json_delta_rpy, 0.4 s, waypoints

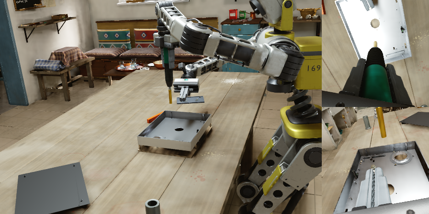R 419 -71 151, 8 95 -29, 100 -9 0, 2. L 456 26 324, 0 1 -100, -72 69 0, 31. Base. Camera 238 1359 647, 18 -92 -34, -98 -16 -7

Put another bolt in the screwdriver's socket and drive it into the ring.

{"right": {"position": {"x": -0.3, "y": 0.0, "z": -0.1}, "grip": 0.00}, "left": {"position": {"x": -27.9, "y": -69.0, "z": 21.4}, "rotation": {"roll": -0.1, "pitch": -0.1, "yaw": 0.0}, "grip": 0.00}, "base": {"forward": 0.1, "left": -0.2, "turn_left": 0.0}}
